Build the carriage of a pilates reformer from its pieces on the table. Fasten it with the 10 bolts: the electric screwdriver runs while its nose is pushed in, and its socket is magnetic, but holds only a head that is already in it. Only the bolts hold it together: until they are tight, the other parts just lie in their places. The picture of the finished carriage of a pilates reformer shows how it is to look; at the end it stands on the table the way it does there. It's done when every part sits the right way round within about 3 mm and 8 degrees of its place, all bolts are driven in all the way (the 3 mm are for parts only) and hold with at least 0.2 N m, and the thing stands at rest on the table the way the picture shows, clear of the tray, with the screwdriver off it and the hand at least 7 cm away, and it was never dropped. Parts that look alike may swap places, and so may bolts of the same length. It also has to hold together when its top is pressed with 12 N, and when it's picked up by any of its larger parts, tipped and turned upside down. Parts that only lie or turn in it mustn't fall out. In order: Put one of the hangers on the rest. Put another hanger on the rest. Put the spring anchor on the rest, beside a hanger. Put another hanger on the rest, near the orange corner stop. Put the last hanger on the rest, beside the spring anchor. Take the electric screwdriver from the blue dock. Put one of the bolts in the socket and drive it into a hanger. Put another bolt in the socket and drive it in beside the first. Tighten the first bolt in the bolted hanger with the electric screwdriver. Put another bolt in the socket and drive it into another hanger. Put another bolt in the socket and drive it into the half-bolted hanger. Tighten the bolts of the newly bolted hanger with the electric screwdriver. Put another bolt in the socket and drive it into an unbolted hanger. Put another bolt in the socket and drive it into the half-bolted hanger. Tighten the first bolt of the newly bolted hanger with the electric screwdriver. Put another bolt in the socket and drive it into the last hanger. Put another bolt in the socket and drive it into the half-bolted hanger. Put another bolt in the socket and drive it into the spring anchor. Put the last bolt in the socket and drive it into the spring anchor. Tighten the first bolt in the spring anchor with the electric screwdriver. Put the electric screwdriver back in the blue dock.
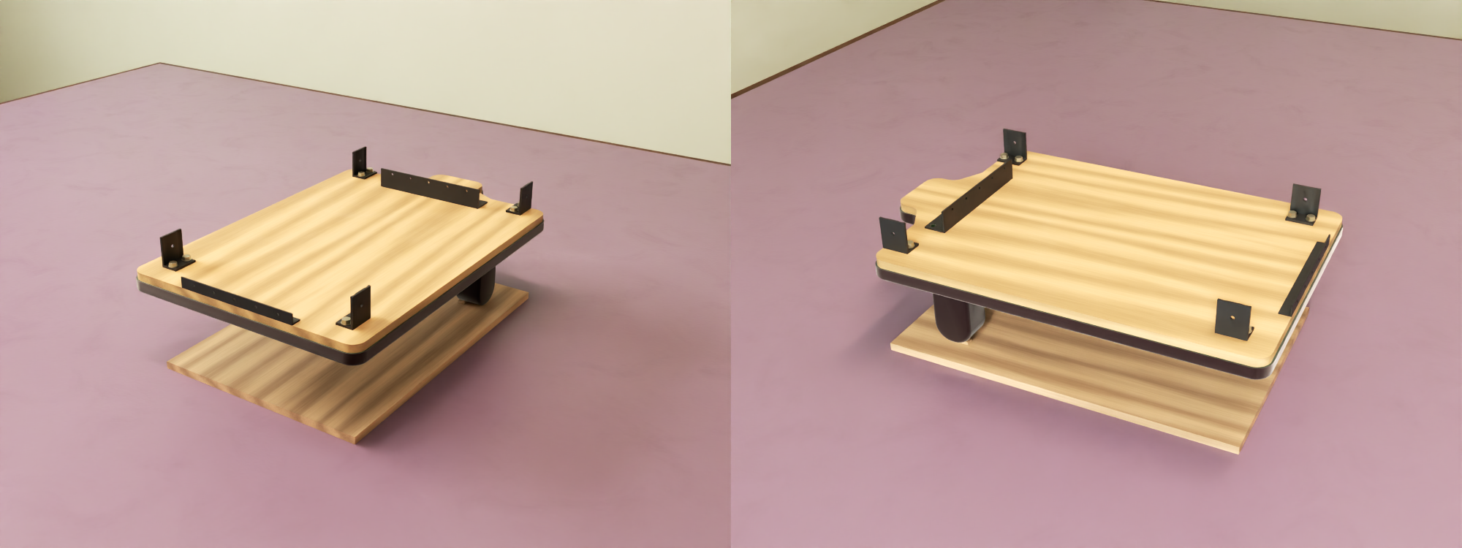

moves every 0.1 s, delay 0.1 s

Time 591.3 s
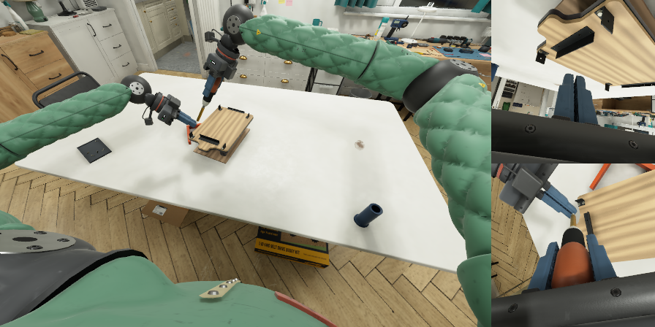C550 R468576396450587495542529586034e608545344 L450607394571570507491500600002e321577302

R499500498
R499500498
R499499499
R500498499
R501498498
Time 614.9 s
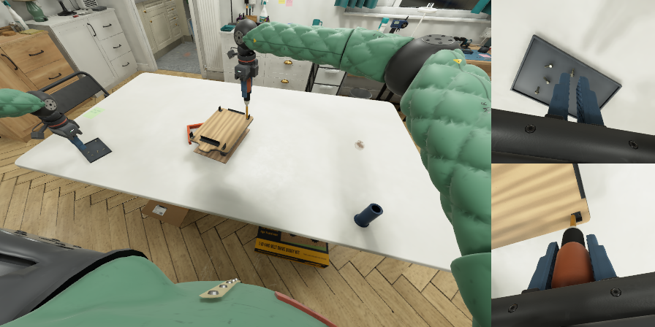C550 R501597435502600499549500587034e594535348 L317638393499600499408500538011e315517284

hold
hold
hold
hold
hold
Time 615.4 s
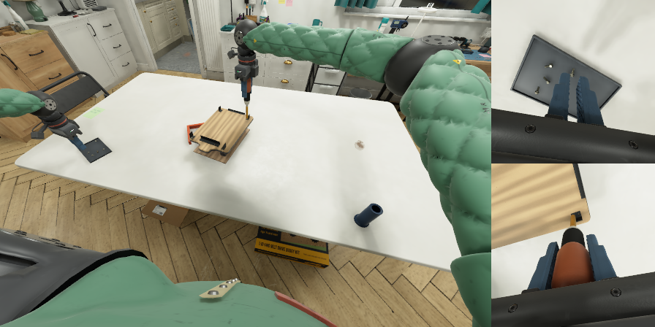C550 R501597435501600499549501587034e594535348 L317638393499600499408500538011e315517284

hold
hold
R501501498
hold
hold
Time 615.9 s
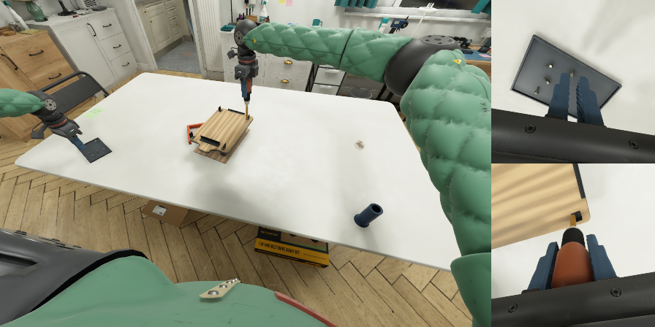C550 R501597435502600499549500587034e594535348 L317638393499600499407500538011e315517284

R502502499
hold
hold
hold
hold
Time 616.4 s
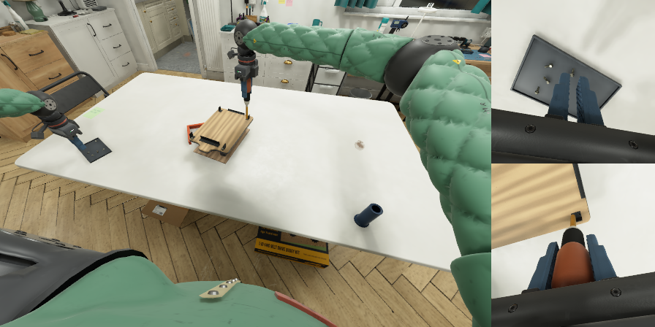C550 R501597435501600498549501587034e594536348 L317638393499600499408500538011e315517284

R502500498
R502497498
R502495499
R501495499
hold
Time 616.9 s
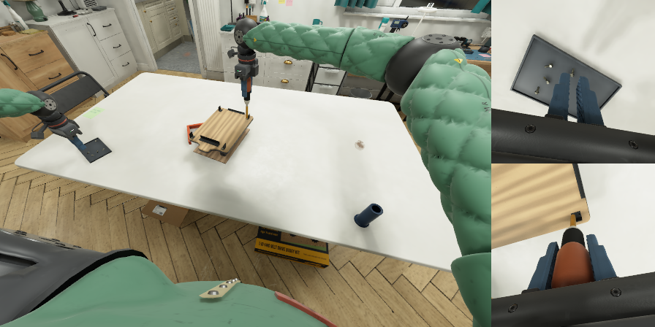C550 R501596435501600498549501587034e594535348 L317638393499600499407500538011e315517283

R502496499
R502497499
hold
hold
hold
